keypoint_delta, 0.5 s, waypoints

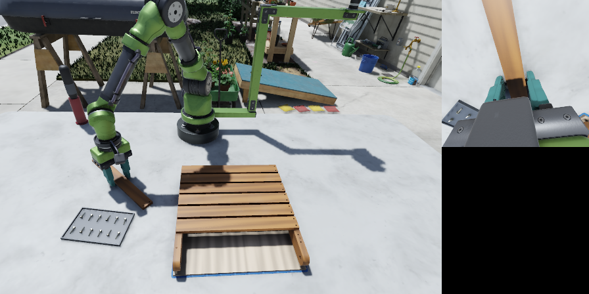R -291 536 543, 0 100 0, 67 0 74, 41. Camera 551, 3 60 80, 100 -5 0

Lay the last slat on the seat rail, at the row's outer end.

R501494499526500529472500470
